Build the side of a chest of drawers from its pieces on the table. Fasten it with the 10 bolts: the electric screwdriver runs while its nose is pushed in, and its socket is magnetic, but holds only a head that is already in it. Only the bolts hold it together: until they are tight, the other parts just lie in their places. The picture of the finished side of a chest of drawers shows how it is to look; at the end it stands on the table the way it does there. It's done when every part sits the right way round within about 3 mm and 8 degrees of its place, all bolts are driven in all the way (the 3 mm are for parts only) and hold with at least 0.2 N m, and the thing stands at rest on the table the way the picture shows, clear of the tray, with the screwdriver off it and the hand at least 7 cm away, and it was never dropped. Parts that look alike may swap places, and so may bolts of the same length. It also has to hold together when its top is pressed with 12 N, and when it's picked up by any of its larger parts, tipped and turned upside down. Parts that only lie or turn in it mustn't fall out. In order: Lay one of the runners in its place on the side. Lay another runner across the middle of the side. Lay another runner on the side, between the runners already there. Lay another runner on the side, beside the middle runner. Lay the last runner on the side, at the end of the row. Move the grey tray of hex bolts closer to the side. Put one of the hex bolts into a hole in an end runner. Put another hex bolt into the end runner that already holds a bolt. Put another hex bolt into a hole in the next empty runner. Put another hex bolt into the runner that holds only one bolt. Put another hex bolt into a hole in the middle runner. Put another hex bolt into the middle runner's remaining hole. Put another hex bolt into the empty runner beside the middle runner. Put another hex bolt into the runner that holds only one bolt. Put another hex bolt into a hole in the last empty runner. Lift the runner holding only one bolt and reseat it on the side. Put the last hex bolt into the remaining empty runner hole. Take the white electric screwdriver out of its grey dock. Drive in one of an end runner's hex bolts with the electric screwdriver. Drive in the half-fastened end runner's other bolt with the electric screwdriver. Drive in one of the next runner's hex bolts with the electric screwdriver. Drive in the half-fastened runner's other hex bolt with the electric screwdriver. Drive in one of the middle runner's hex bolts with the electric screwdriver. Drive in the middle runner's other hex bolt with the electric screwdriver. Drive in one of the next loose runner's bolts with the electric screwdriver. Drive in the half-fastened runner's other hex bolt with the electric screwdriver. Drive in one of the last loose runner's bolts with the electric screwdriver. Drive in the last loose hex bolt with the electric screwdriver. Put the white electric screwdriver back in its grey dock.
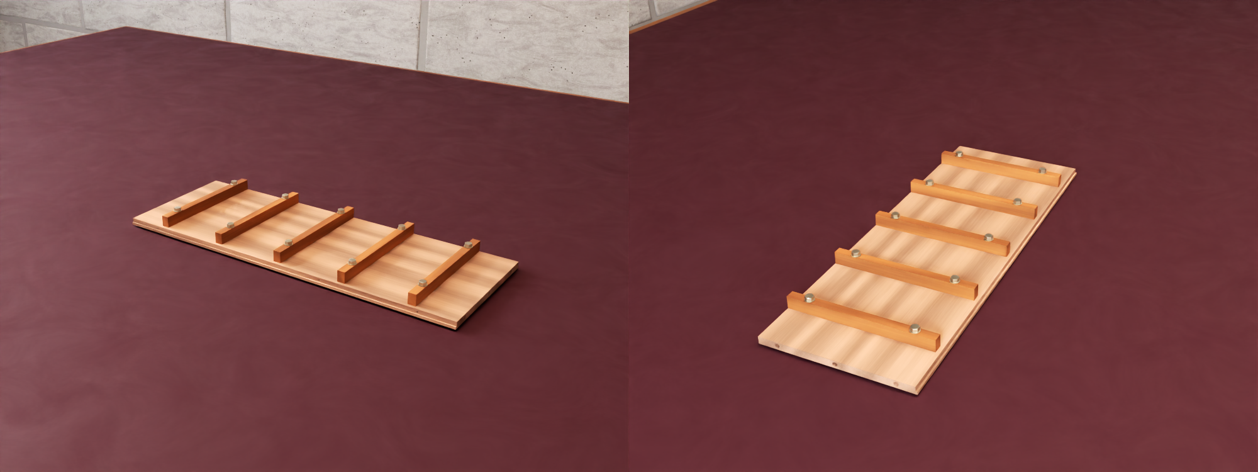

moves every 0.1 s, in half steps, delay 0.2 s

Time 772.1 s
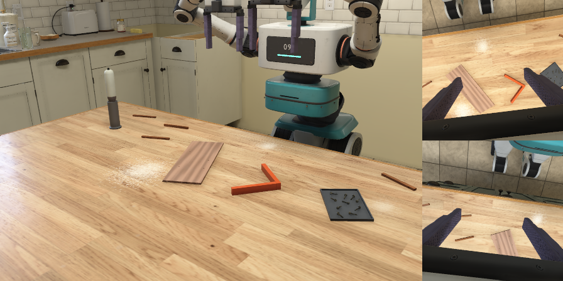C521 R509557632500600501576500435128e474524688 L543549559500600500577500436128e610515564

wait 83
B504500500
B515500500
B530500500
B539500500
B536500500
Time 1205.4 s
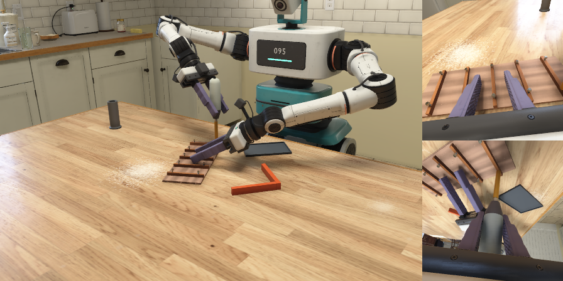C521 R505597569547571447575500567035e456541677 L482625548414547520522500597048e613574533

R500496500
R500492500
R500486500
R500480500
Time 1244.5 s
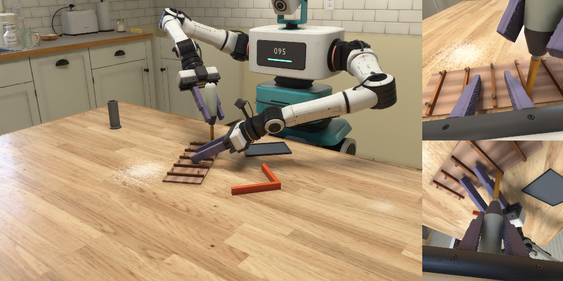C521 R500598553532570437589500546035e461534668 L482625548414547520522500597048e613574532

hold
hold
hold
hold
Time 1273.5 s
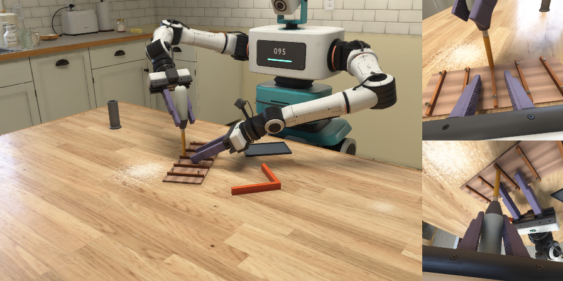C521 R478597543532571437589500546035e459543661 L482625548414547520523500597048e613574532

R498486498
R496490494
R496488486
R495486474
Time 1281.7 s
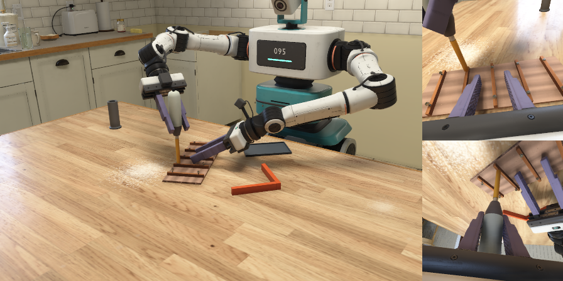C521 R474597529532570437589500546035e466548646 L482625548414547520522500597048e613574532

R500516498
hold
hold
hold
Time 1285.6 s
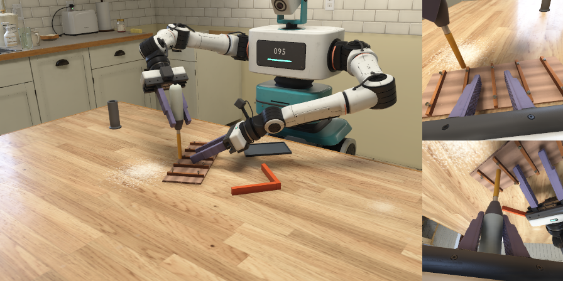C521 R477592528532570437589500546035e466546646 L482625548414547520522500597048e613574532

R550496487
R548502489
R540504491
R528508493
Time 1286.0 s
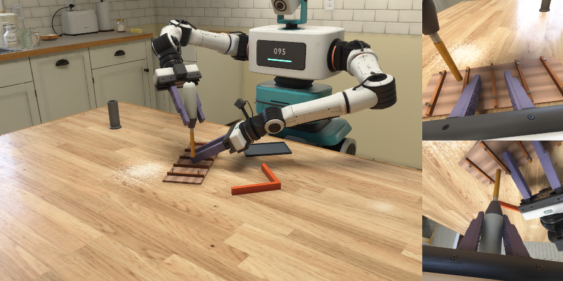C521 R487590526532571437589500546035e468542644 L482625548414547520522500597048e613574532

R518510494
R508510496
R502508498
hold
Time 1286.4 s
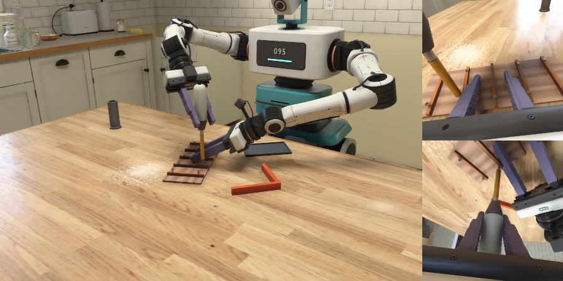C521 R493592525532570437589500546035e470541643 L482625548414547520522500597048e613574532

hold
hold
R498500500
hold
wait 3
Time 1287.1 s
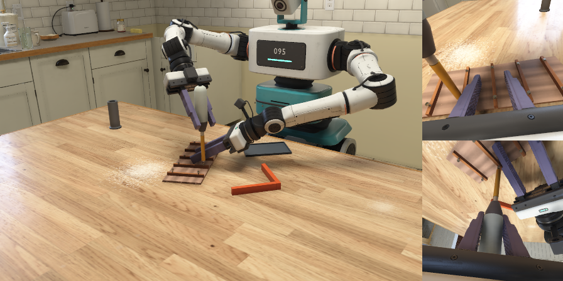C521 R493593525532570437589500546035e470542643 L482625548414547520522500597048e613574532

hold
hold
hold
hold
hold
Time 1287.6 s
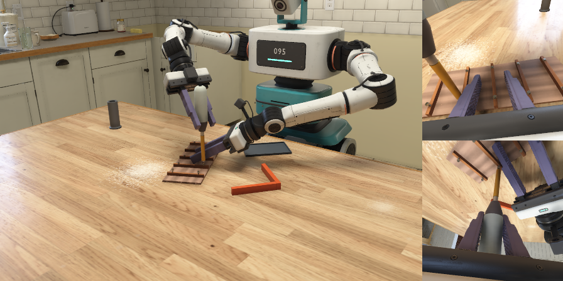C521 R493593525532570437589500546035e470542643 L482625548414547520522500597048e613574532

hold
R498504500
R498506500
R498506498
R498506498
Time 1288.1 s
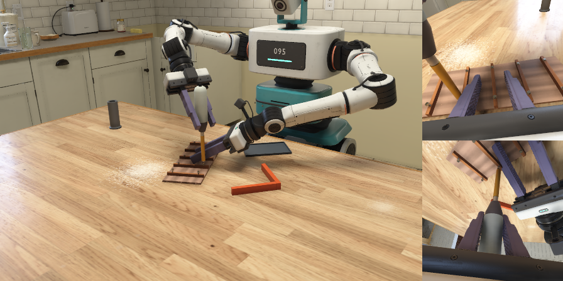C521 R493593525532570437589500546035e470542643 L482625548414547520522500597048e613574532

R500506500
R498506500
R498506498
hold
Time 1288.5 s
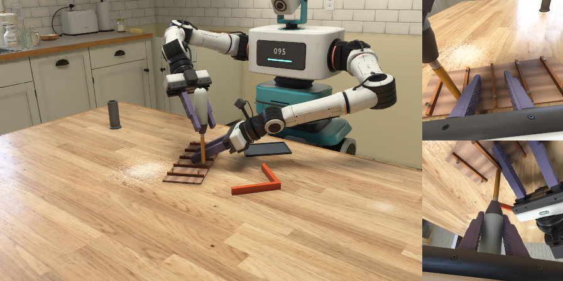C521 R493594525532570437589500546035e469543643 L482625548414547520522500597048e613574532

hold
hold
hold
hold
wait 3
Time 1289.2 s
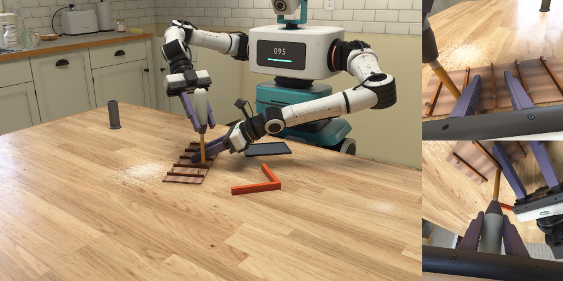C521 R493595524532570437589500546035e470543643 L482625548414547520522500597048e613574532

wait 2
R500508500
R500514500
R500516500
R500516500
hold
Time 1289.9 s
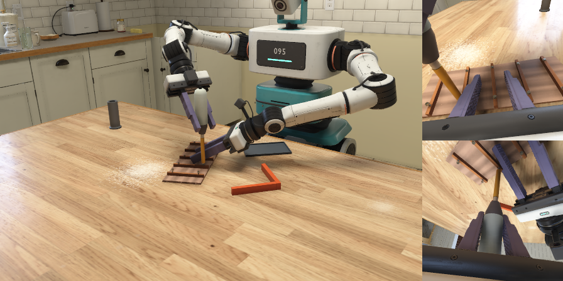C521 R493595524532570436589500545035e469543643 L482625548414547520522500597048e613574532

R500514498
hold
hold
hold
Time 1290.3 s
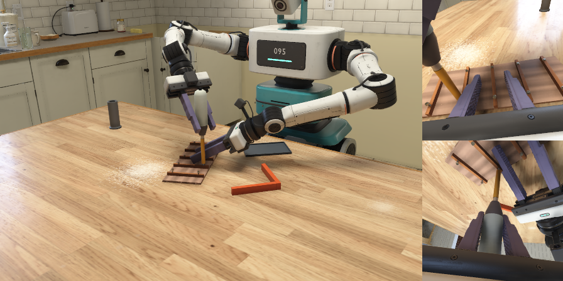C521 R493596524532570436589500545035e469543643 L482625548414547520522500597048e613574532

R500510500
R500506500
R500500498
R498500498
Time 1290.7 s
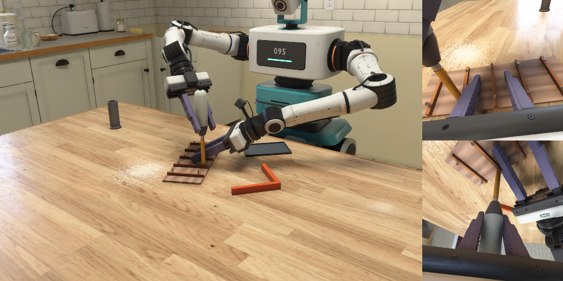C521 R493596524532570436589500545035e469543643 L482625548414547520522500597048e613574532

hold
R500500500
hold
hold
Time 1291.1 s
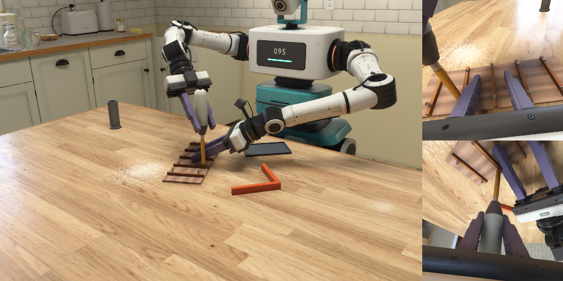C521 R493595524532570437589500546035e469543643 L482625548414547520523500597048e613574532

hold
hold
hold
R498504500
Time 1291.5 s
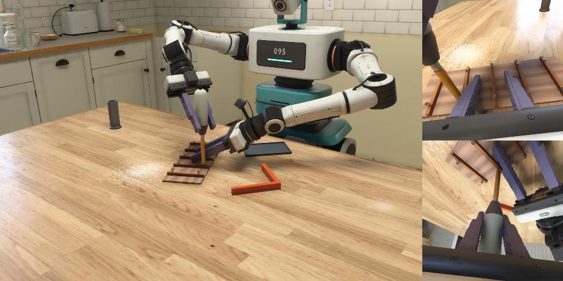C521 R493595524532570437589500546035e469543643 L482625548414547520523500597048e613574532

R498508500
R498514500
R500518498
R500516498
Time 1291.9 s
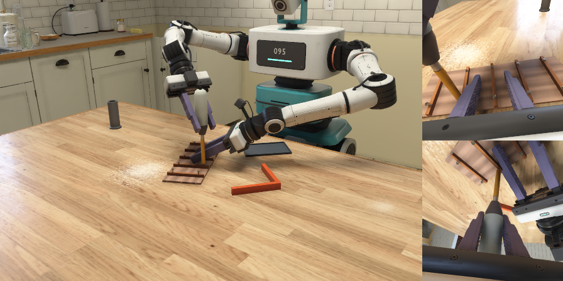C521 R493595524532570436589500546035e469543643 L482625548414547520522500597048e613574532

hold
hold
hold
hold
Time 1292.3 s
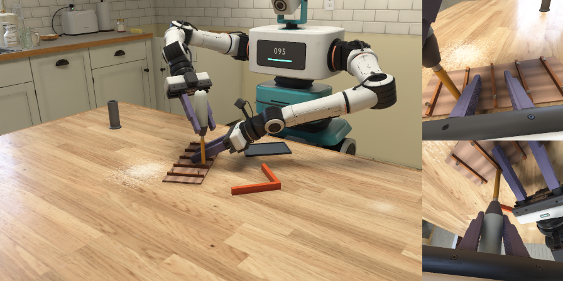C521 R493596524532570437589500545035e469543643 L482625548414547520522500597048e613574532

R498514500
hold
hold
R500514498
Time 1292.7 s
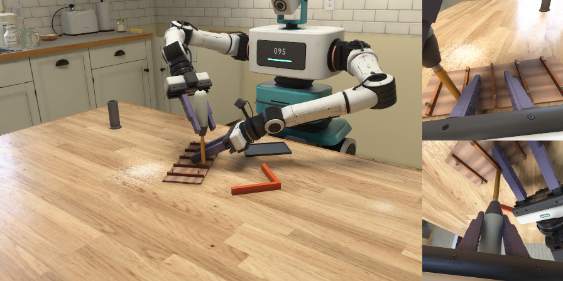C521 R493596524532570437589500545035e469543643 L482625548414547520522500597048e613574532

hold
hold
hold
hold
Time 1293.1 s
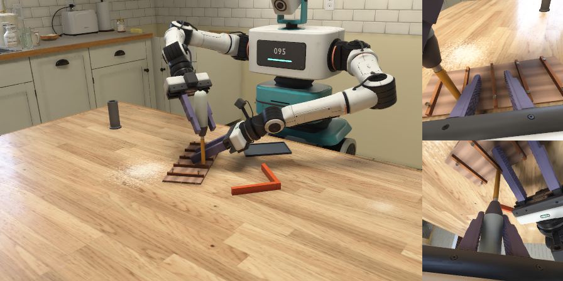C521 R493596524532570437589500545035e469543643 L482625548414547520522500597048e613574532

R500514500
hold
hold
hold
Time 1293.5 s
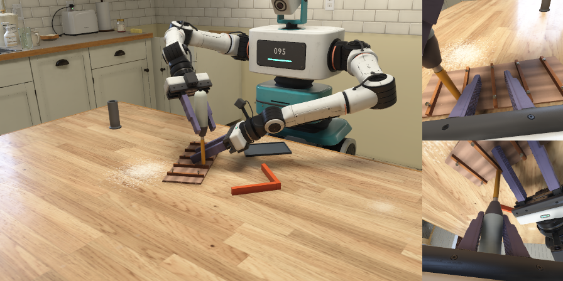C521 R493596524532570436589500546035e469543643 L482625548414547520522500597048e613574532

hold
hold
R500514500
hold
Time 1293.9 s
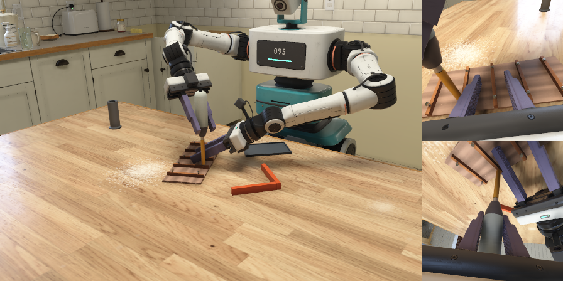C521 R493597525532570436589500545035e469543643 L482625548414547520522500597048e613574532

hold
hold
hold
R500514498
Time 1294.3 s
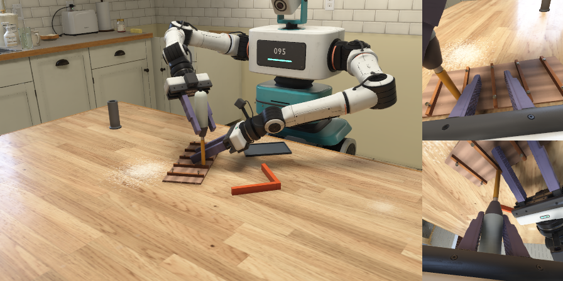C521 R493597525532570436589501546035e469543643 L482625548414547520522500597048e613574532

hold
hold
R500514500
hold
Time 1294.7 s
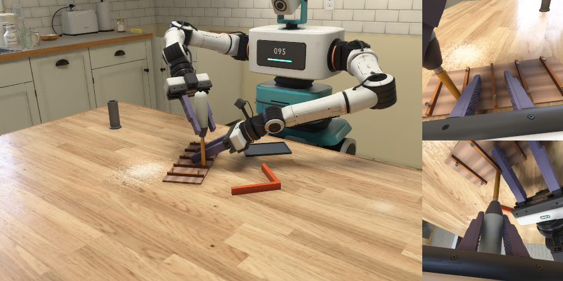C521 R493597524532570437589500545035e469544643 L482625548414547520522500597048e613574532

hold
hold
hold
hold
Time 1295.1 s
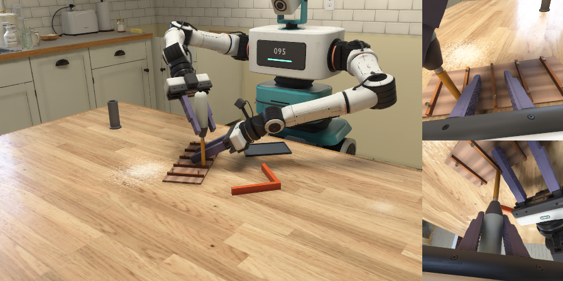C521 R493597525532570436589500545035e469544643 L482625548414547520522500597048e613574532

hold
R500514500
hold
hold
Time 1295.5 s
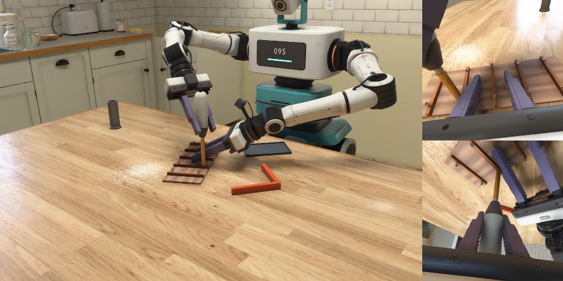C521 R493597525532570436589500546035e469544643 L482625548414547520522500597048e613574532

R498514498
hold
hold
hold
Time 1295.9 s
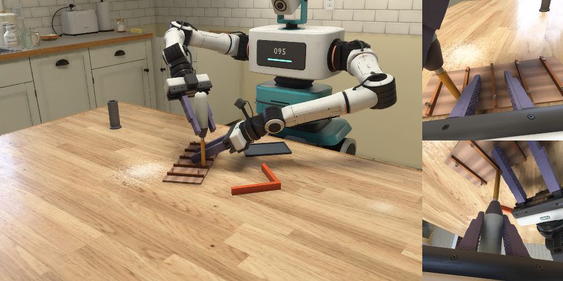C521 R493597525532570436589500546035e469544643 L482625548414547520522500597048e613574532

hold
R500514500
hold
hold
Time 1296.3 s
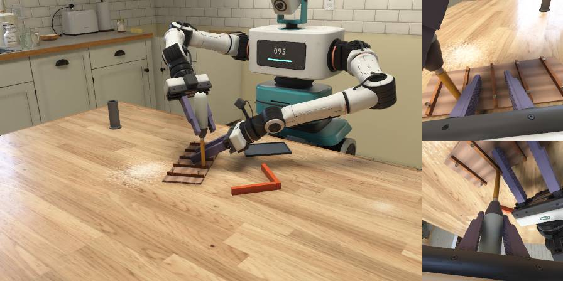C521 R493597524532570437589500546035e469544643 L482625548414547520522500597048e613574532

hold
hold
hold
hold
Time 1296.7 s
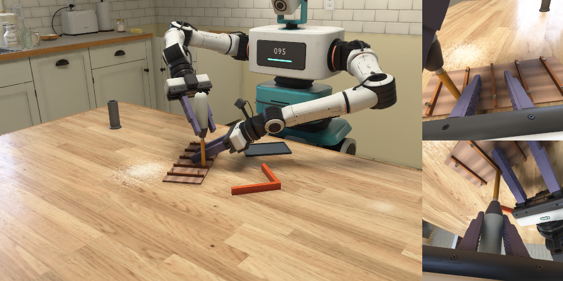C521 R493597525532570436589500546035e469544643 L482625548414547520522500597048e613574532

hold
hold
hold
hold
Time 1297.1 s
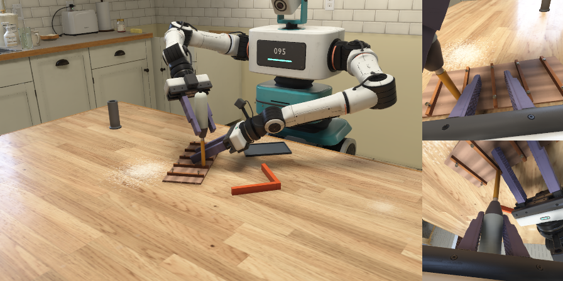C521 R493597525532570436589500546035e469544643 L482625548414547520522500597048e613574532

hold
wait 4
R500512498
R500506498
R500500500
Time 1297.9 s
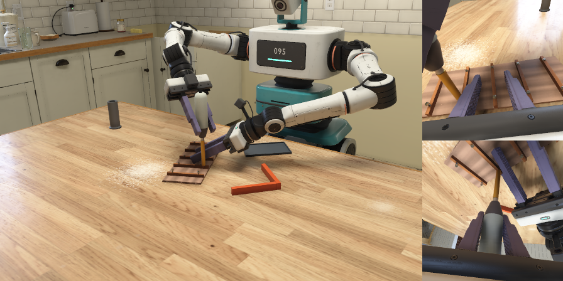C521 R493597525532570436589500546035e469544643 L482625548414547520522500597048e613574532

R500496500
R500492500
R500486500
R498480500
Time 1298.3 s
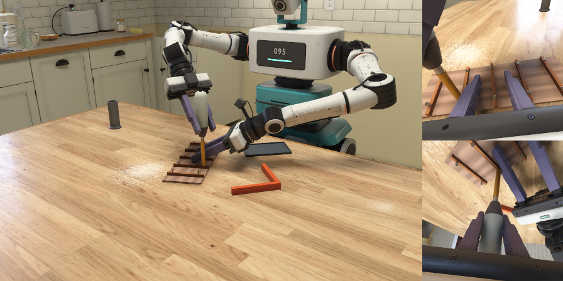C521 R493597524532570436589500546035e469543643 L482625548414547520523500597048e613574532

R498484498
R498488494
R494488486
R491486474
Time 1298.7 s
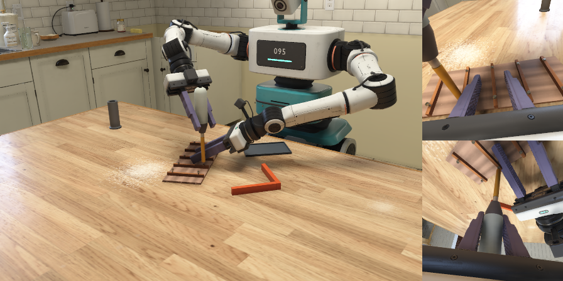C521 R493594525532571437589500546035e470542643 L482625548414547520522500597048e613574532

R489488460
R489492454
R487500454
R489506458
